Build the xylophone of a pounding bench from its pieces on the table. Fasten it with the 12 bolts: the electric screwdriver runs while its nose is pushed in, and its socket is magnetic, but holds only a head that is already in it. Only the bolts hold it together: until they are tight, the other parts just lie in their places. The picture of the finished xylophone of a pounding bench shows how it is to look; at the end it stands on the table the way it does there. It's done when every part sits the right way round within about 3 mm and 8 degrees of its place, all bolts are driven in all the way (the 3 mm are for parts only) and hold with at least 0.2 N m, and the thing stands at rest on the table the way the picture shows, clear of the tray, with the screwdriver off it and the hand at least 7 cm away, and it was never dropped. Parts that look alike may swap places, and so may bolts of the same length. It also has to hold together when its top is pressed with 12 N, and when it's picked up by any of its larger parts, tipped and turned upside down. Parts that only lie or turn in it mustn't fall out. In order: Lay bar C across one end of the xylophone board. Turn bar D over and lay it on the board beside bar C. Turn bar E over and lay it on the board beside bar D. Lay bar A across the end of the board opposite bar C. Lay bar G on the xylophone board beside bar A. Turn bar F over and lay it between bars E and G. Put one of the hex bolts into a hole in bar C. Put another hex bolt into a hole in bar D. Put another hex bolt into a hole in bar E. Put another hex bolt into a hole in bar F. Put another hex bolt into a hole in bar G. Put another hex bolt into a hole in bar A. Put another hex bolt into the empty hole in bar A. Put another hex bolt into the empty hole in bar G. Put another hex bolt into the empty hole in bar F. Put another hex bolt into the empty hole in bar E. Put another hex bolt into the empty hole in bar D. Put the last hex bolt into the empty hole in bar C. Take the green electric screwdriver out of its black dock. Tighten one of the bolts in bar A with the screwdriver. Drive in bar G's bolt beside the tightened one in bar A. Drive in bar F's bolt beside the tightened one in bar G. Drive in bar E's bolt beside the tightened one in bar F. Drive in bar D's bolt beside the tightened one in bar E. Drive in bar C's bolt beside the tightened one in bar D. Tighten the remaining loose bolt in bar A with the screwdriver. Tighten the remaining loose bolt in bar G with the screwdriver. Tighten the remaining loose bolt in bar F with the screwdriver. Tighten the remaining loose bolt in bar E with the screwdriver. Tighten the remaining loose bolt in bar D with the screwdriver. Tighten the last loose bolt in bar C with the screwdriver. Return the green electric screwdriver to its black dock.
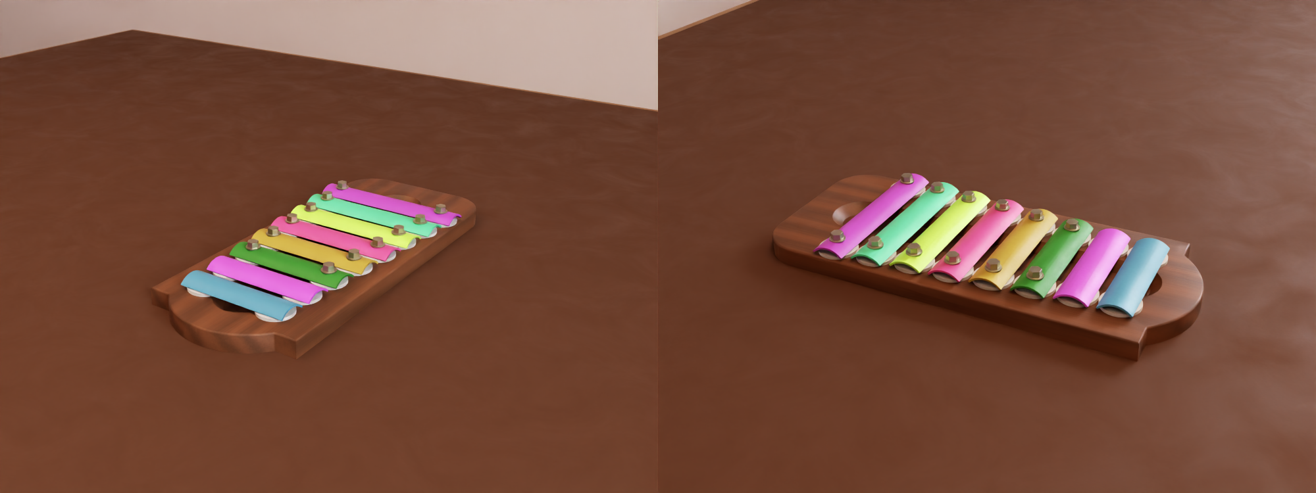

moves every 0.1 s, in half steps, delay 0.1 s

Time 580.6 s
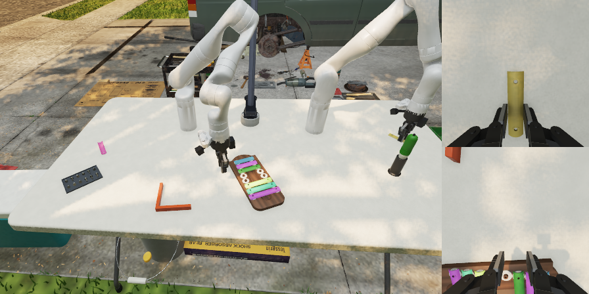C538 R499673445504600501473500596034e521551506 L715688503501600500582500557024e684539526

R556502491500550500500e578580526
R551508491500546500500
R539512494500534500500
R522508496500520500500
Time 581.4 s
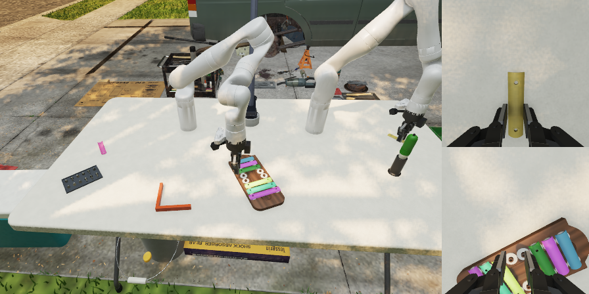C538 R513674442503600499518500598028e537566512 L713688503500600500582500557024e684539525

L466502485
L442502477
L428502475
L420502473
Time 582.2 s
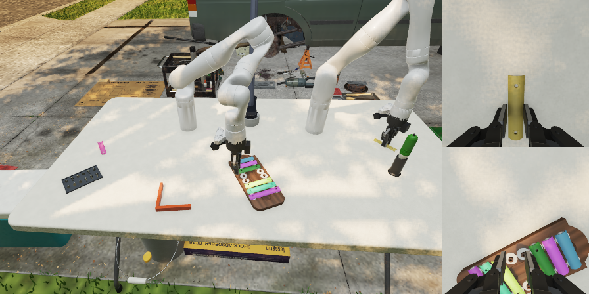C538 R513674442503600499518500598028e537566512 L689688493501600500582499557024e675533513

L422500469
L423500471
L421500472
L423500471
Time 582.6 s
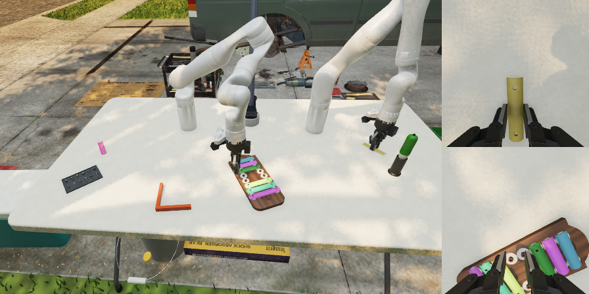C538 R513674442503600499518500598028e537566512 L675688488501600500582499557024e666531502

L423500471
L423500471
L421500472
L423500471
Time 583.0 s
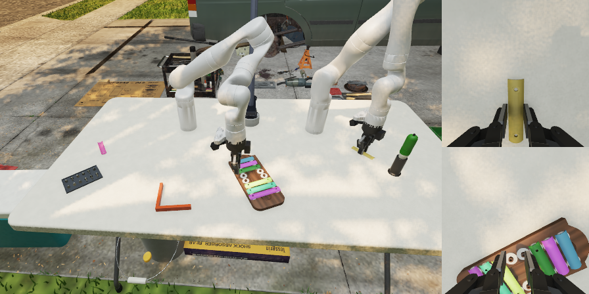C538 R513674442503600499518500598028e537566512 L657688481501600500582499557024e655530491

L423502471
L422502469
L421502470
L421500470
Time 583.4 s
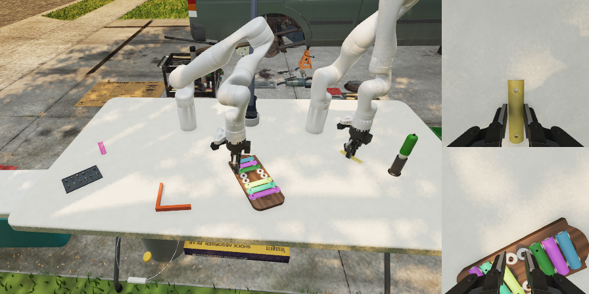C538 R513674442503600499518500598028e537566512 L643688476501600500582499557024e641530482

L421500470
L423502471
L423502471
L422502469499498503500
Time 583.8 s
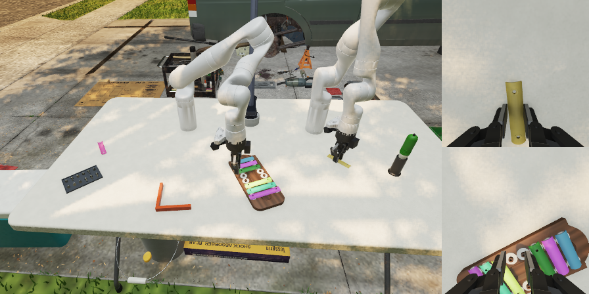C538 R513674442503600499518500598028e537566512 L624688469501600500582499557024e625530477

L423502466499494503500
L425502466501486502500
L430502461500474500500
L432502458498464501500e446508495
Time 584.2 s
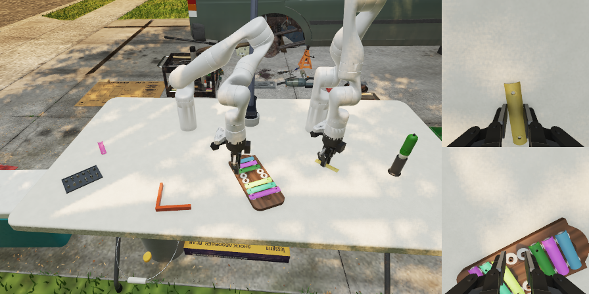C538 R513674442503600499518500598028e537566512 L609688462501600500578499563024e611530476

L435502458499460503500
L437502458501460502500
L439502457500460500500
L443502461500460500500
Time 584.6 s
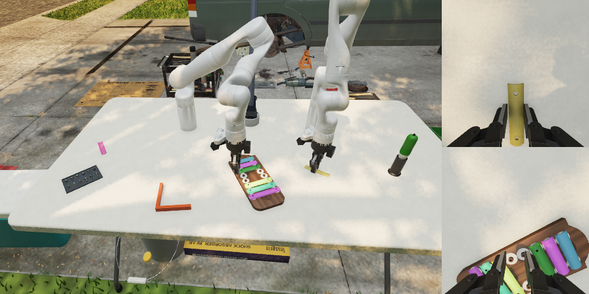C538 R513674442503600499518500598028e537566512 L595688454501600501557499582024e599532476

L440502460498460501500
L442502459498460501500
L448500463498464501500
L459500471500472500500
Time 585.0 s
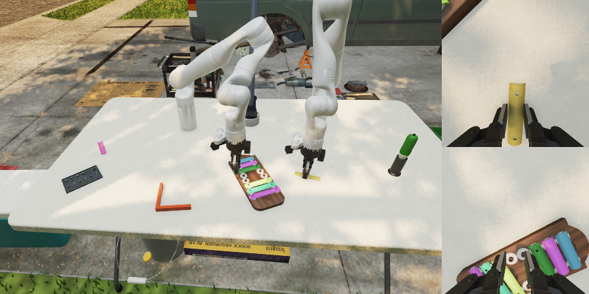C538 R513674442503600499518500598028e537566512 L585688447501600500534499594024e587535477

L470500479500480500500
L483496488500488500504
L492484493
L513476494499498503500
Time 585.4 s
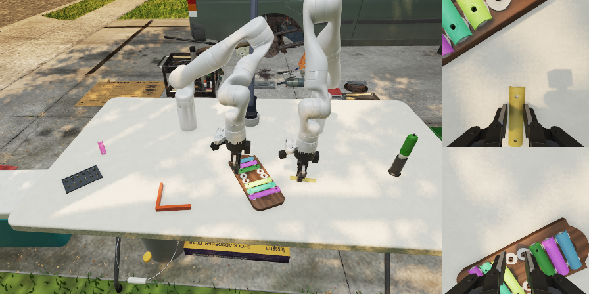C538 R513674442503600499518500598028e537566512 L578688443501600501519499598024e580537477

L538474490
L564484491502500504500
L573490486500500504500
L570496488502500504500
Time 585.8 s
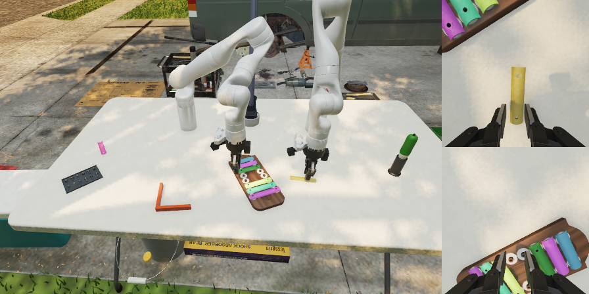C538 R513674442504600499518500598028e537566512 L586683440499600500518500598028e587534478

L550496493502500504500
R507502501 L530498494
R519504502
R535506503
